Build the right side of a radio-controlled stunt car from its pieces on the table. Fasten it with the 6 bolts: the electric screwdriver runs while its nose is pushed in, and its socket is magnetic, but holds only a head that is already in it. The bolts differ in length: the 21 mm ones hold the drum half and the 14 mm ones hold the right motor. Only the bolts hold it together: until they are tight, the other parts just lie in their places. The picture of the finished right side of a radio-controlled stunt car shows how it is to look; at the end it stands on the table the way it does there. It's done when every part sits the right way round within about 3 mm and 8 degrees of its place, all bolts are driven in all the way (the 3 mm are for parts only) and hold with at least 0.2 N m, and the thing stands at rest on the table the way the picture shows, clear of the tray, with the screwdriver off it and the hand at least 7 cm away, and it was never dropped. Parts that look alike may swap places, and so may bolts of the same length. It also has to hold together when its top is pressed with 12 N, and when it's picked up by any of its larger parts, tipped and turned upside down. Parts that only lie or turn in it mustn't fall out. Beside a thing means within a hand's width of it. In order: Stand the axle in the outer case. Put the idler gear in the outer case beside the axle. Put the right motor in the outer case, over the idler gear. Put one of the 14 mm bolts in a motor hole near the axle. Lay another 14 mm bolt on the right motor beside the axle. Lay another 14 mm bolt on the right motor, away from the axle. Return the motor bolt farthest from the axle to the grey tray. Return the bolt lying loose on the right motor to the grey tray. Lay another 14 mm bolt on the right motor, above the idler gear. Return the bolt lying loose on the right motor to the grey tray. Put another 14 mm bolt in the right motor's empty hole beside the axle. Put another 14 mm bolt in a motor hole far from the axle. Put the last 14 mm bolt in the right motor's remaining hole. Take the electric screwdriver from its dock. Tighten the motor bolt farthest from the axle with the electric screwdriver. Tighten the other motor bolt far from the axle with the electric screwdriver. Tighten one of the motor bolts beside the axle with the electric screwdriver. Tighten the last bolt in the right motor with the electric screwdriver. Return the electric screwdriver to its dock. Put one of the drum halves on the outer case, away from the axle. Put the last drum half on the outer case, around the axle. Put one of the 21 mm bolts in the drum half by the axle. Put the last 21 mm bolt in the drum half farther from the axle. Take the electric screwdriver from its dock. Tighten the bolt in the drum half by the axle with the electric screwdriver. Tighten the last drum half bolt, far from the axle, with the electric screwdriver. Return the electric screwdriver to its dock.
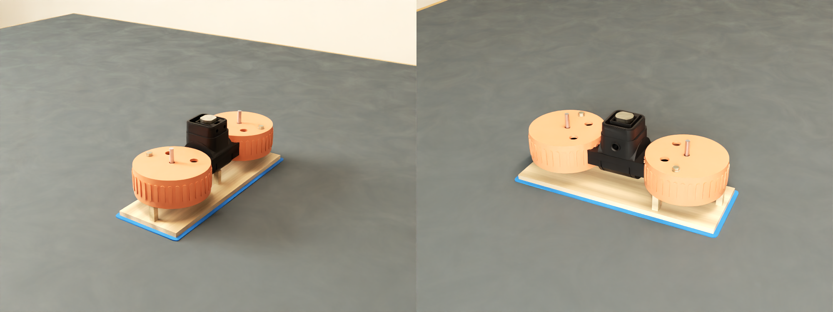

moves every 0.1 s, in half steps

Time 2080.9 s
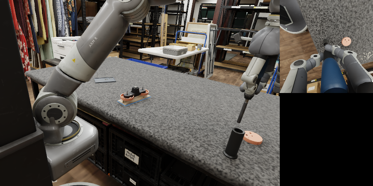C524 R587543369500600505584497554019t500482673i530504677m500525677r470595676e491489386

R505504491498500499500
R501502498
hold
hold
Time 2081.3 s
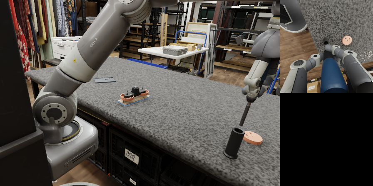C524 R588545368501600504584497554019t500482673i530504677m500525677r470595676e491489385

hold
hold
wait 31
R500502500
R498508499501500498500
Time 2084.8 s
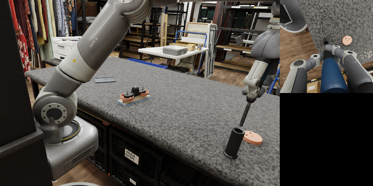C524 R588545368501600504584497554019t500482673i530504677m500525677r470595676e491489385

R497520501
R497532501
R497548501501500498500
R498558499
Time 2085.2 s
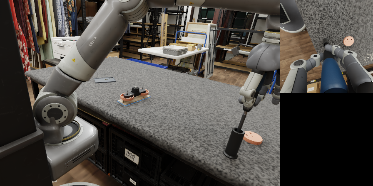C524 R588554368502600505584496554019t500482673i530504677m500525676r470595676e489488386

R498560499
R502560501e504504514
R502554501
R499544502
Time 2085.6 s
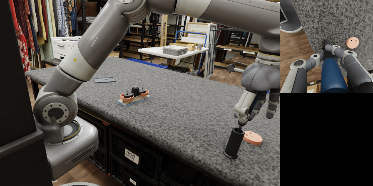C524 R588568368502600505584496554019t500482673i530503677m500525676r470595676e490489388

R496534498
R498526499
R500518500
R498512499
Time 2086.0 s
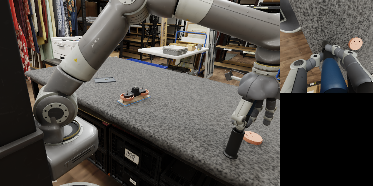C524 R588573368502600505584496554019t500482673i530503677m500525676r470595676e491489389

R498504499
R498500499
hold
hold
R500498500
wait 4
R500500500t500511496i500499500m500481493
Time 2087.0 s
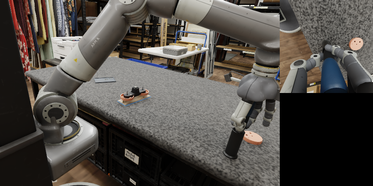C524 R587574368502600505584495554019t500482673i530503677m500525676r470595676e491489389

Rt500502499i500499500m500497499
R498496499t500499500i500501500m500501500
R498492499t500498500i500503500m500502500
R498484499t500500499i500501500m500499500
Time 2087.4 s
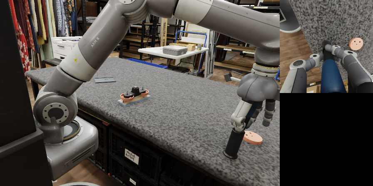C524 R587574368502600505584495554024t500480674i530504677m500528677r470595676e491489389

R500470500t500499500i500502500m500500499
R499454497t500494500i500510500m500505500r500505497
R499436497t500481501i500524500m500517500r500516491
R496422498t500489501i500525500m500509501r500517491
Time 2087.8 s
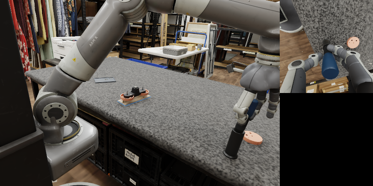C524 R587564367503600505584495554037t500473674i530515677m500534677r470600673e489488388

R495414497t500487501i500526500m500511500r500515491
R496418495i500513501m500505501r500513491
R497430496t500489501i500511501m500510500r500512491
R499444497t500493501m500505501r500509493
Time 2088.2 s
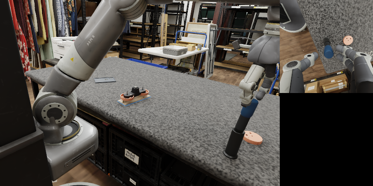C524 R586546367503600505584495554061t500461675i530538678m500545678r470620661e488487385

R499462497m500501500
R500478500t500498500m500496500
Rm500495500
Rm500496500
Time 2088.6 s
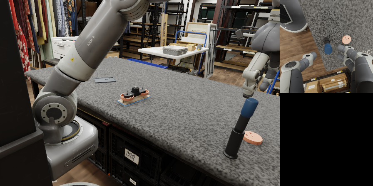C524 R586540366502600505584495554065t500456676i530542678m500545678r470624657e489487384

hold
R500500500
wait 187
Rt500496501i500506501m500503501
Rt500484504i500527502m500515503
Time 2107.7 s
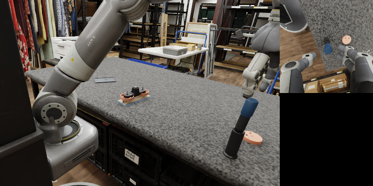C524 R586540366502600505584495554067t500454677i530546679m500545679r470624657e489487384

Rt500471504i500553496m500532503
Rt500461500i500559488m500539499
Rt500468497i500552479m500532496
Rt500479496i500529484
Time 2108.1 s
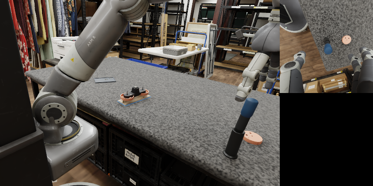C524 R586540366502600505584495554147t500416678i530614665m500587679r470624657e489487384

Rt500489497i500516488
Rt500493498i500508494
Rt500496499
hold
hold
